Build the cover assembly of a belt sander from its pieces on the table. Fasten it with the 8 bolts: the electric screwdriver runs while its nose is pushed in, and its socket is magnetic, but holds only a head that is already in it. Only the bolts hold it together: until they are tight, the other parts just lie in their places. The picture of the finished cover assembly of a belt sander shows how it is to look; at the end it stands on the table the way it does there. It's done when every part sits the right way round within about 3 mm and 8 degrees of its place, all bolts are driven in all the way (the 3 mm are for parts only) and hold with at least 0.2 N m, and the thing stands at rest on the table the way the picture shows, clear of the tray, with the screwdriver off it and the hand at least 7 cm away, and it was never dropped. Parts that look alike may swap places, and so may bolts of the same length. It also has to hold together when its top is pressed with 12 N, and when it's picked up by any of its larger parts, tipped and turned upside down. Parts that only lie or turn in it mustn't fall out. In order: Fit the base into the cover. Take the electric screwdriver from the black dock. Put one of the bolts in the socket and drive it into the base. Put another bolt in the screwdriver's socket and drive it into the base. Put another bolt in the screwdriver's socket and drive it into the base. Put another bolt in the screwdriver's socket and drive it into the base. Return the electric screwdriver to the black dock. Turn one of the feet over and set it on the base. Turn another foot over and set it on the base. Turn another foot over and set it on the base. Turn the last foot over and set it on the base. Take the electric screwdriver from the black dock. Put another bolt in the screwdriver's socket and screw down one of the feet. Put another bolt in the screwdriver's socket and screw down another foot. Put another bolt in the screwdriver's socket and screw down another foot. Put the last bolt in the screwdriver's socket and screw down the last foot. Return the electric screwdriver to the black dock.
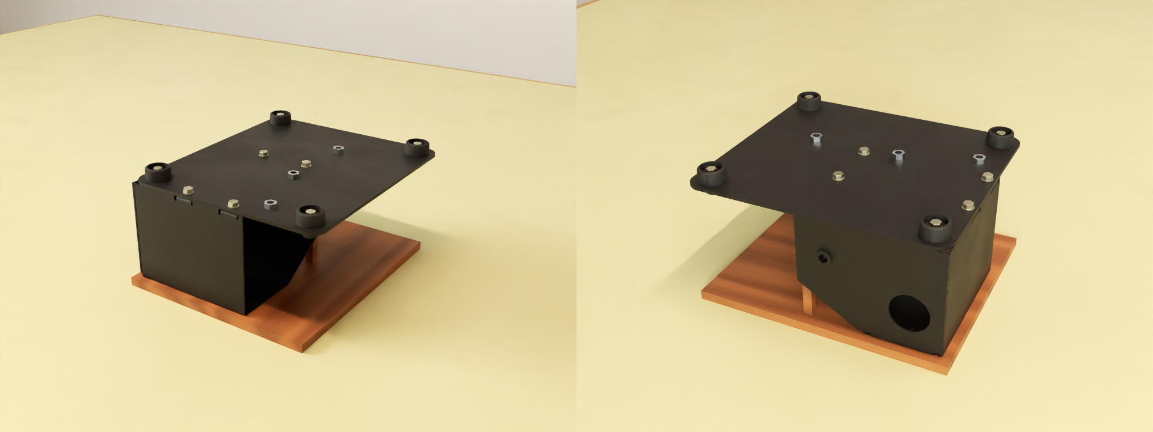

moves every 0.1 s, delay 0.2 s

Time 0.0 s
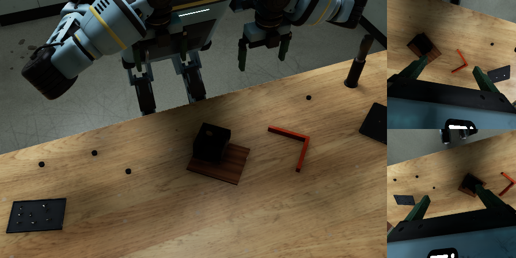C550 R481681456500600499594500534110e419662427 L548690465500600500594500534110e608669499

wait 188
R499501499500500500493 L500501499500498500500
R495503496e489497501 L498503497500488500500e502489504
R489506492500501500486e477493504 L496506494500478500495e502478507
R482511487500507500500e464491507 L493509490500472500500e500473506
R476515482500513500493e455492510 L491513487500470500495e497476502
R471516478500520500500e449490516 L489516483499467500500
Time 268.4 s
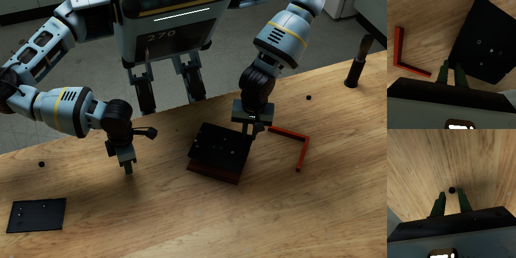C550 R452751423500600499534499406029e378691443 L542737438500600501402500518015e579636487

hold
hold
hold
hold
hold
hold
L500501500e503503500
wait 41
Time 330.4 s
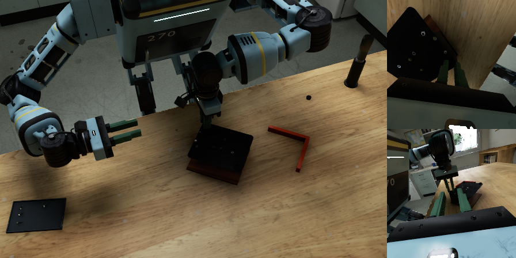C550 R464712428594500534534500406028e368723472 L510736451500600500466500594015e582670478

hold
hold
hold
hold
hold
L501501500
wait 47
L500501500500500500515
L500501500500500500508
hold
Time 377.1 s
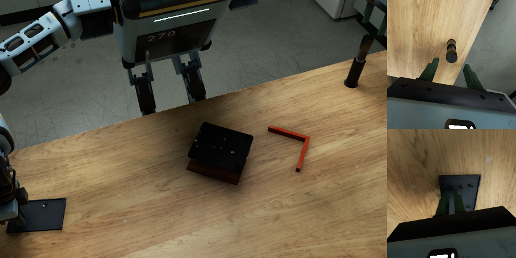C550 R384752382499600500473500596012e363688455 L642697515500600500458500591061e621669584

L500528499
L500534499500500500495
L500537500
L500536500499500500490
L499531500
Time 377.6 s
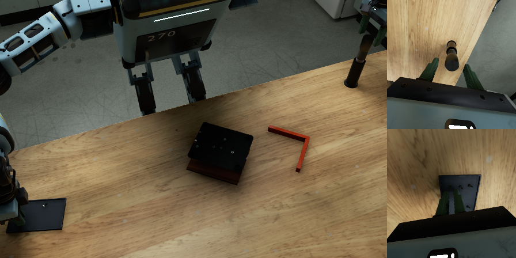C550 R384752382499600500473500596012e363688455 L641709515500600501458500591061e620668587

L500524500500500500496
L500518500
L500511500
hold
hold
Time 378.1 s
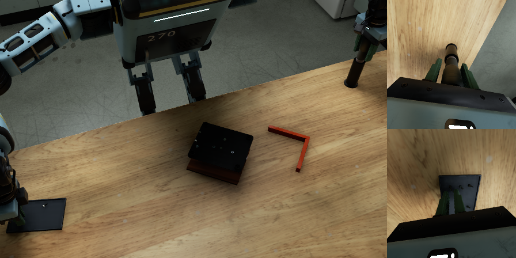C550 R384752382499600500473500596012e363688455 L641725515500600500458500591047e619668588

L500500500500500500460
L500500500500500500460
L500500500500500500465
hold
hold
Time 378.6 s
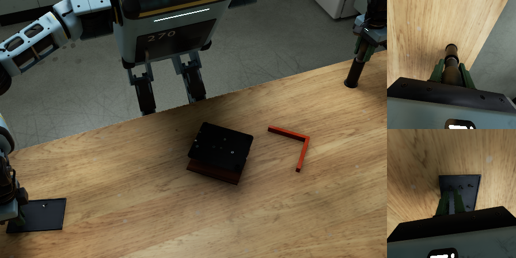C550 R384752382499600500473500596012e363688455 L641726515500600500458500591035e619668589

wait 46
R500502500500499500500
R500504500500498500500
R500505500
R500505500500499500500
R500505500
R500505500
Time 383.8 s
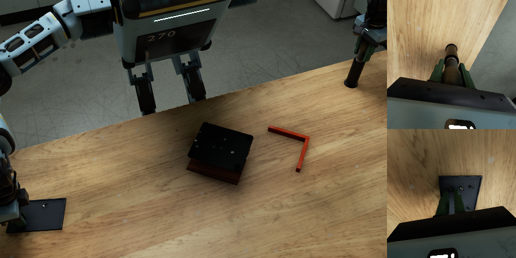C550 R384754382499600500471500596012e363688455 L641726515500600500458500591035e619668589

R500504500
R500504500
R500503500
R500500500
hold
hold
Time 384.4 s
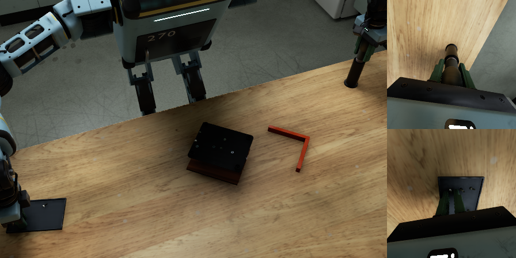C550 R384756382499600500471500596012e364689455 L641726515500600500458500591035e619668589

hold
hold
hold
R500500500500500500488
hold
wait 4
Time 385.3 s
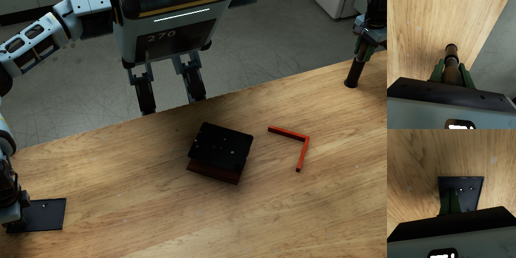C550 R384756382499600500471500596002e364689455 L641726515500600500458500591035e619668589

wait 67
L500499500
R500496500 L500496500
R500492500 L500491500
R500488500 L500483500
R502485502 L500475500
R508483506501499500500 L500467500
R514483510501497499500 L500462500
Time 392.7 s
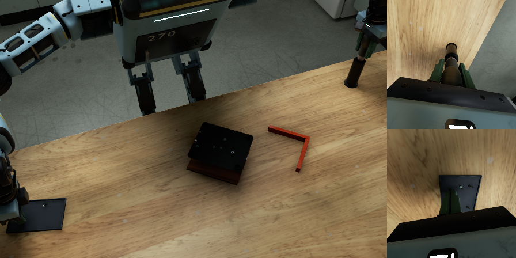C550 R384752382499600500471500596002e363688455 L641721515500600500458500591035e619667589

R519485513500491497500 L500460501
R523489516500484496500 L499460501
R525493518500480495500 L499464500
R526494518499479495500 L499470499
R527496519498477494500 L493482495
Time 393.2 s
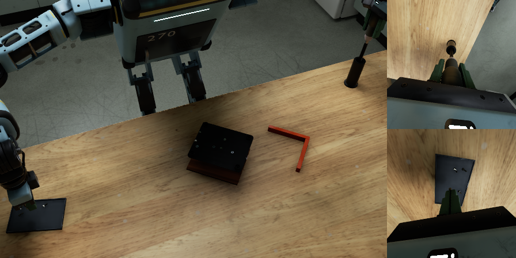C550 R393744387502600500458501591002e361685458 L641702515500600500458500591035e620667587

R527497519498476494500 L485494490
R527498519497475493500 L473500484500499501500
R527498519497474493500 L464501479500497502500
R526498518496473493500 L458501475500494504500
R527498517495473493500 L454502472500492505500
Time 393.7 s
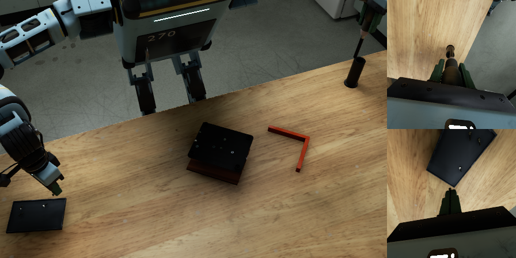C550 R409742398514599499421512560002e358684462 L632694510500600500457499590035e622669581

R527498518494472493500 L452502471500491506500
R527498519493472492500 L452502471501490507500e508509465
R527498519492472492500 L452501472501489508500
R526498519492472492500 L452501472501488508500e505508462
R526498519491472493500 L452501472502488508500
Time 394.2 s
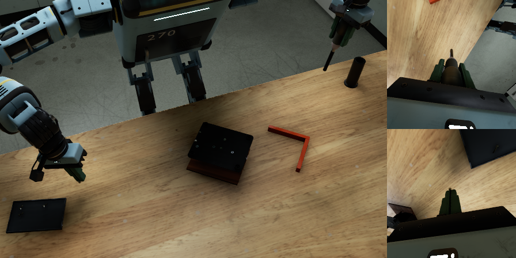C550 R424741408528596499404527509002e356683464 L607695495489599501443493582035e627674565

R526496518490473492500 L451499471502488508500
R526496518489473492500 L453500472502487508500
R527497519489473492500e500498499 L453502472502487508500
R527496519488474493500 L453502472503487509500e493504461
R526496518487475493500 L453501471504487509500
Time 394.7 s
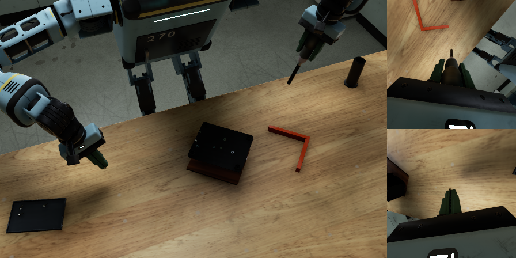C550 R439740418541591500419536454002e356684465 L580696481475597501427481566035e627679542

R527498519487476492500 L452501471504487509500
R526499519487477492500 L452501472504487509500
R526497518487478493500 L452500471504487509500
R527498518487479494500 L453500471505487509500
R527499518487480494500 L452501471506488508500e481502464
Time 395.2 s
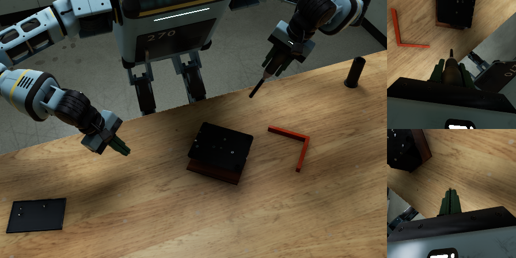C550 R454738428553585499454527415002e357684463 L553697466459591501418463545035e621682520

R525500517487481494500 L453500471505488508500
R523501514487483494500 L453500471505489508500
R520502511488485494500 L454501471505490508500
R515504508491488496500 L453502471505490508500
R511505505494492497500 L453503471506490507500
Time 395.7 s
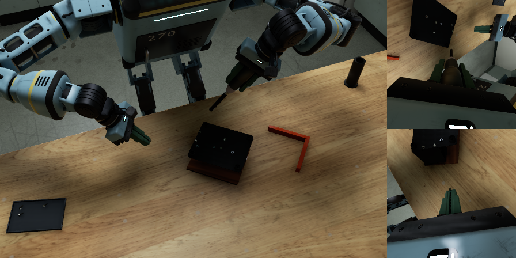C550 R467738435561580499487509401002e361690459 L529697453447585501417449524035e609684500

R508505502 L459511474505491506500
R506505501 L464520478505492506500
R503503500500500500500 L472526487503494505500
L478528495502497503500
L485523499
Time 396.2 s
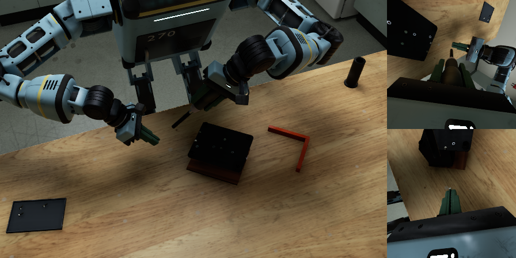C550 R473740438564577499500499400002e364693457 L503704439437578501422437502035e593688486

L490515499
L495507499
hold
hold
hold
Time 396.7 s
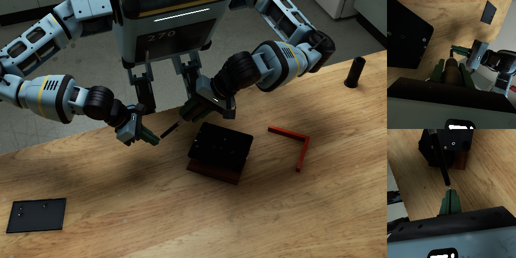C550 R473740438564577499500499400002e364694457 L496713438436576500424436501035e589695484

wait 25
L499501500
L496503499
L496503499
hold
L500500500500499500500
hold
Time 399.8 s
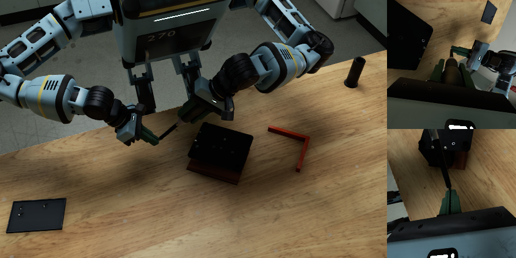C550 R473740438564577499500499400002e364694457 L495714438436577500423436501035e588695484

hold
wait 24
L500500500
L500501501
L499501501
L499501500499502500500
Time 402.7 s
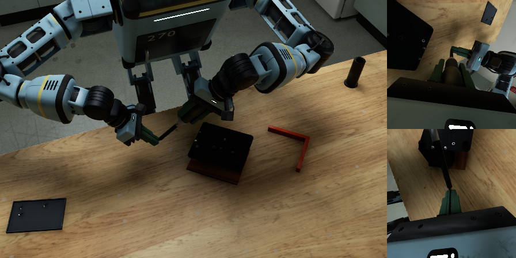C550 R473740438564577499500499400002e364694457 L495714438436577500423436500035e588695484

L499501500492509500500
L499502500486517500500
L500501500483520499500
L499500499482521499500
L499500500482521499500
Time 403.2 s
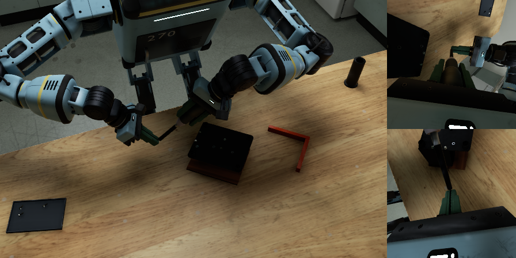C550 R473740438564577499500499400002e364694457 L495715438436576500426437523035e588696484

L498500500482521500500
L499500501483520500500
L499500501483520500500
L499501501482521500500
L499501500482521500500
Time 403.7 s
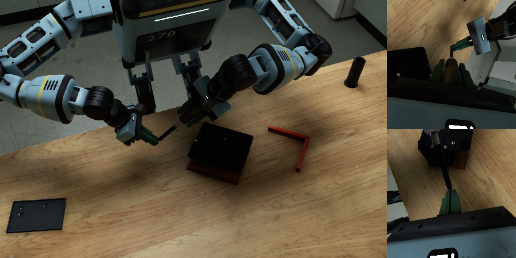C550 R473740438564577499500499400002e364694457 L494715438436577500443453568035e587697484

L499501500483521500500
L499500499483521499500
L499500500482521499500
L499500500482521500500
L500500500482521500500
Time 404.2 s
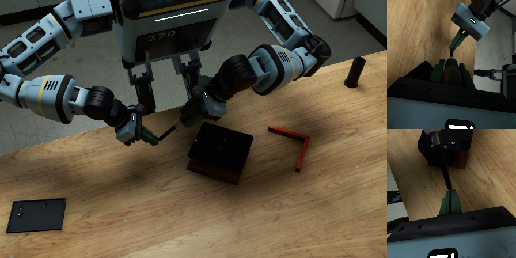C550 R473741438564577499500499400002e364694457 L494715438436577500477481596035e586698484

L500500500483521500500
L499501500482521500500
L499501500482521499500
L499500500482521499500
L499500500484519500500
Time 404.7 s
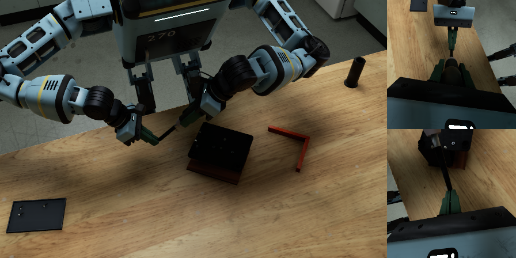C550 R473740438564577499500499400001e364694457 L494716438436577500513512598035e586699484

L500501500490511500500
hold
hold
L499500500500500500500
R500499500
Le497504499
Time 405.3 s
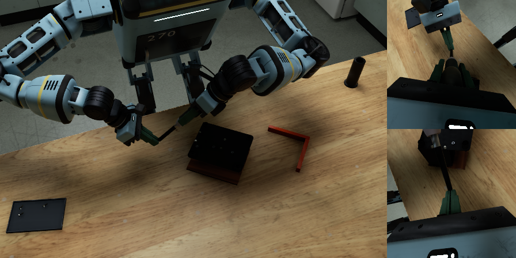C550 R473741438564577499500499400001e364694457 L494716438436577499538533587035e586700484

hold
L500500500
hold
hold
hold
hold
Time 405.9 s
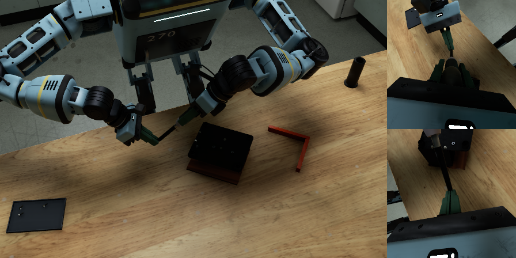C550 R473740438564577499500499400001e364694457 L494716438436577499538533586035e585701484

hold
hold
hold
hold
hold
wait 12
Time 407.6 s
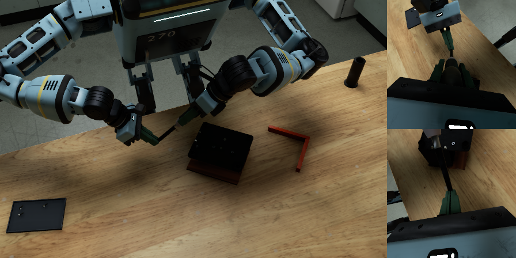C550 R473740438564577499500499400001e364694457 L494716438436577499538533586035e585701484

hold
hold
hold
hold
hold
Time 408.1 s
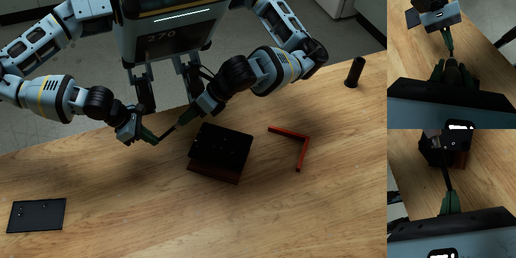C550 R473740438564577499500499400001e364694457 L494716438436577499538533586035e585701484

hold
hold
R500500500500500500515
R500500500500500500510 L501498500
R499499500 L502497500
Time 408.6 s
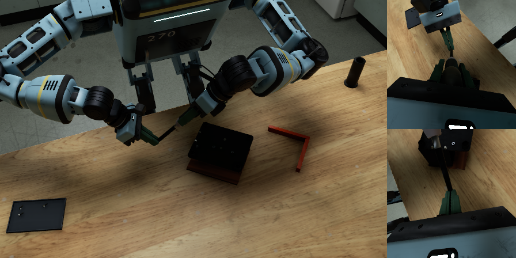C550 R473740438564577499500499400002e364694457 L494716438436577499538533586035e585701484

R496495500 L503495500
R490491499501501501500 L505494501501499499500
R481489495504506503500 L508491502504494495500
R474490490508511504500 L511489503508489491500
R468494484512516506500 L512486506511485487500
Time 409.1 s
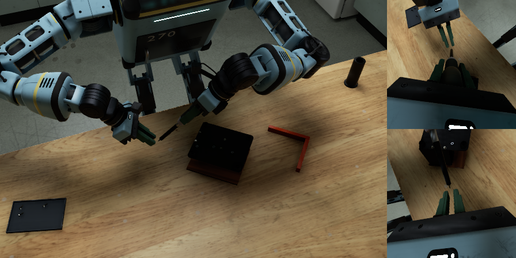C550 R471738437564577499499500400012e362692458 L495714438436577499538532587035e586700484

R464499480514519507500 L512484509512482484500
R461501477515522508500 L513481512512479483500
R461503477516524509503 L514480515511477482500
R462505477516526510500 L514480516509476481500
R461506477515528510496 L513481516508476482500e493461495
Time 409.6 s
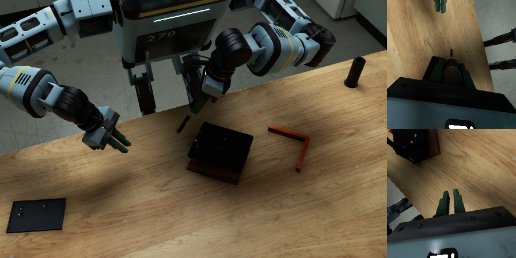C550 R451736428553585499463522410012e355684465 L503706443462592499510505599035e586686480

R461506477514529510500 L512485515506476483500e495456499
R461505477514530511500 L510491514504478484500e495458501
R461505477513531511500 L507500509502482487500e493471501
R461505477511532511500e500500499 L505506505501487490500e494481500
R461505476509532511500 L503508502501493495500e497487501
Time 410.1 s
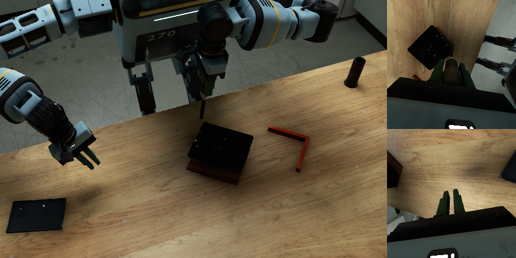C550 R431739417538592500422532447011e353680468 L509698450492600500470498595035e583664479

R462506477509532510500 L501507501
R462502475507532510503 L500500499e501495502
R462506477506531510500e504503494
R462506477505530510496
R462506476503529509500
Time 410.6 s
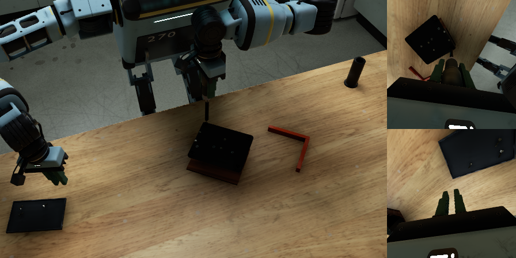C550 R407742403518598500403518515014e354682467 L511702451501600501458500591035e581658479

R463510478502527509500
R465510478501524508500
R471513482501519506500
R479516488500514505500
R489517493500507503500
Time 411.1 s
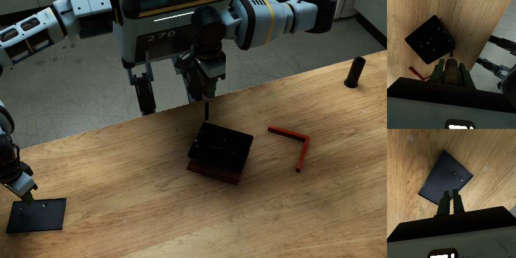C550 R387746391503600500421502561009e357684463 L511702451501600500458500591035e581657480

R497513498
R500507500
hold
hold
L500499500
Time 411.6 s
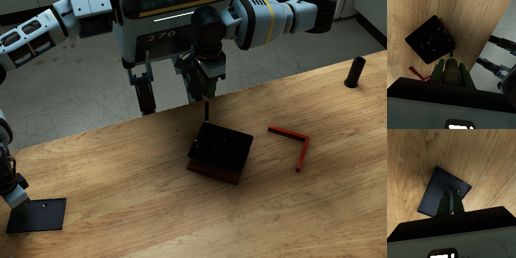C550 R383752389499600500427499568009e358686461 L511702451501600500458500591035e581657480

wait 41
R502500501
R508500502500499500500
R514500504500498500504
R521500507500497500500
R523500508
R520500506500498500500
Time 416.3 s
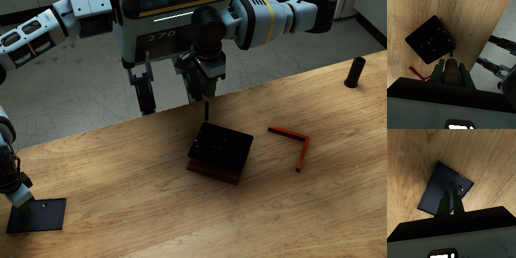C550 R386752390499600500426499567010e359686461 L511702451501600500458500591035e581657480

R513499504
R506499502
hold
R500500500500500500503
hold
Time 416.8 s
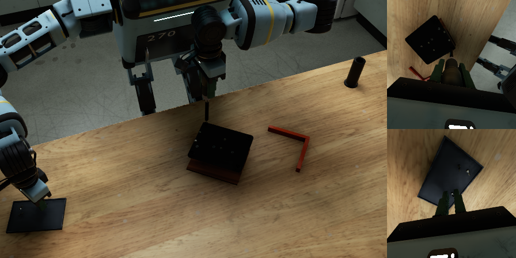C550 R395752392499600500424499565013e359687460 L511702451501600500458500591035e581657480

hold
R500500500500500500496
hold
hold
hold
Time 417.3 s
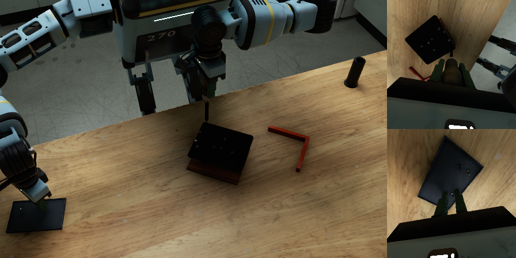C550 R395752392499600500424499565012e359687460 L511702451501600500458500591035e581657480

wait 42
R499500499500500500503
R493500498
R487500496500499500494
R480500494
R476500493
R479500494
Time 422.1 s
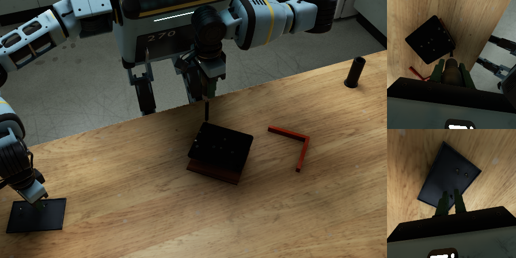C550 R392752392499600500424499565009e359687460 L511702451501600500458500591035e581657480

R486500496
R493500498
hold
hold
hold
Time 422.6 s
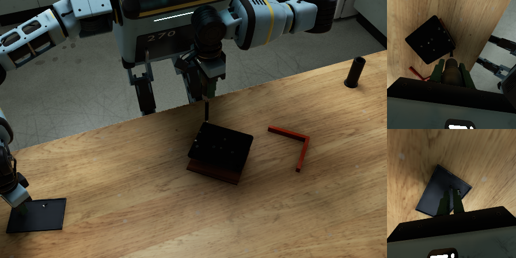C550 R383752389499600500424499564009e358686461 L511702451501600500458500591035e581657480

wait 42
R500502500
R500504499e500497499
R500505499500501500500
R500503498
R500504499
R500505500
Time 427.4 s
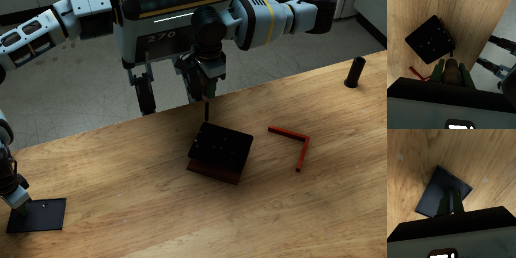C550 R383753389499600500424499565009e359686461 L511702451501600501458500591035e581658479

R500506501
R500505500
R500503500
R500500500
hold
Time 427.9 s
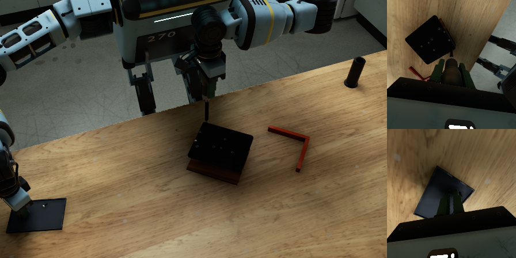C550 R383756389499600500424499565009e359687460 L511702451501600500458500591035e581657479

hold
hold
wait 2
R500500499500501500491
hold
hold
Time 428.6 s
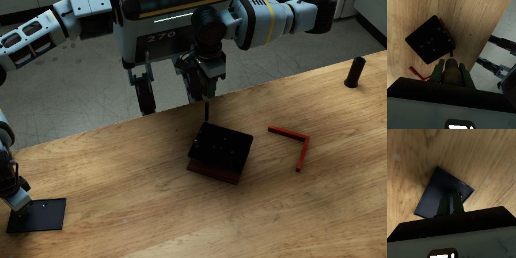C550 R383756389499600500424499565009e359687460 L511702451501600500458500591035e581658479

hold
hold
hold
hold
hold
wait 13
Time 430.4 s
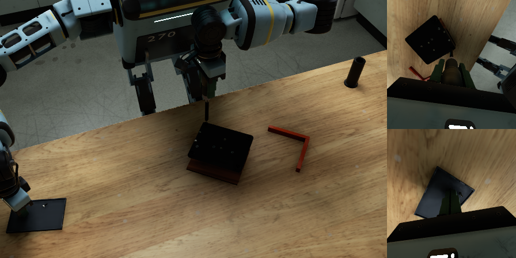C550 R383756388499600500425499566002e359687460 L511702451501600500458500591035e581658479

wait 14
L500500500
L500501500
L500502500
L501503500
L500504500
L500504500
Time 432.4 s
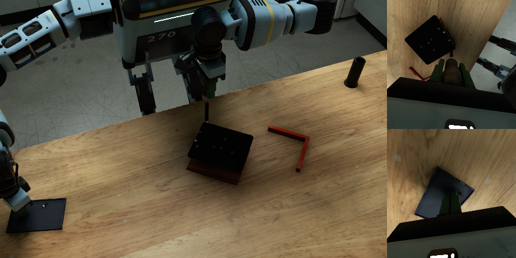C550 R383756388499600500425499566002e359687460 L511702451501600500458500591035e581658479

L500504500
L500503500
L500502501
L500499500
hold
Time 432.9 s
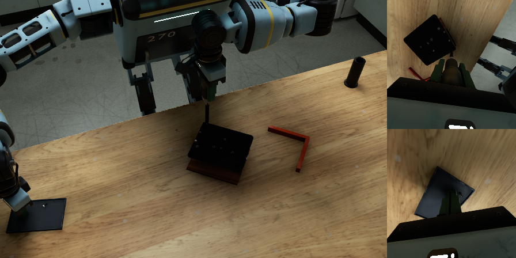C550 R383756388499600500425499566002e359687460 L511705451501600500458500591035e582659479

hold
hold
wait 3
L500500501
L500501501
hold
